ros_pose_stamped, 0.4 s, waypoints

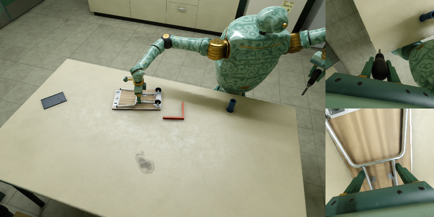R 140 -713 791, 1 1 -100, -99 17 -1, 88. L 406 194 1093, 1 -1 -100, -87 -50 -1, 34. Base. Camera 1160 -710 1854, -64 9 -76, 14 99 1
right_pose: {position: {x: 0.1401, y: -0.7129, z: 0.7913}, orientation: {x: -0.646, y: 0.764, z: 0.000, w: 0.007}}
right_gripper: {position: 0.0876}
left_pose: {position: {x: 0.4063, y: 0.1936, z: 1.0925}, orientation: {x: 0.866, y: -0.500, z: 0.008, w: 0.001}}
left_gripper: {position: 0.0340}
base: {forward: 0.0000, left: 0.0000, turn_left: 0.000}

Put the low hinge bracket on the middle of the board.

right_pose: {position: {x: 0.1404, y: -0.7124, z: 0.7871}, orientation: {x: -0.646, y: 0.763, z: -0.003, w: 0.006}}
right_gripper: {position: 0.1046}
left_pose: {position: {x: 0.4064, y: 0.1935, z: 1.0932}, orientation: {x: 0.866, y: -0.500, z: 0.008, w: 0.001}}
left_gripper: {position: 0.0242}
base: {forward: -0.0002, left: 0.0000, turn_left: 0.000}
